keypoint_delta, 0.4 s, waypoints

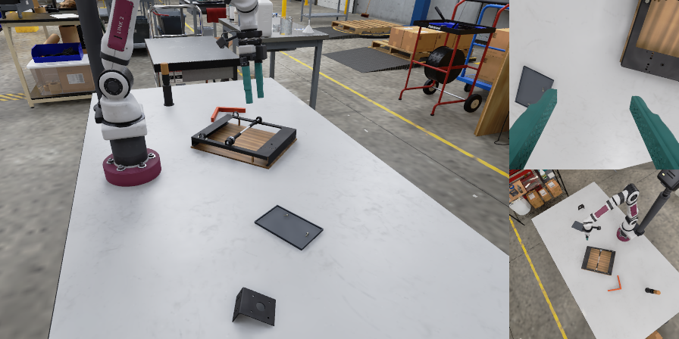R 5 324 937, 11 98 -19, 35 14 92, 80. Camera 575, 1 52 86, 100 -1 0

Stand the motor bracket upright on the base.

R517506421456512534530493487
